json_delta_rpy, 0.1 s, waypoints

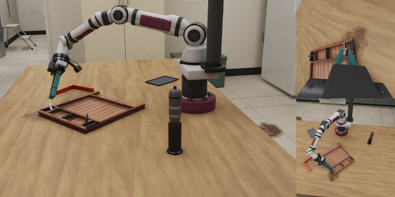R 556 -57 828, 22 66 -72, 44 -72 -53, 14. Camera 360 1285 1254, -13 -94 -33, -99 14 -2

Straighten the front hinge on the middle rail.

{"arm": {"position": {"x": 0.3, "y": 0.2, "z": -2.8}, "rotation": {"roll": -0.2, "pitch": -0.1, "yaw": -0.3}}}
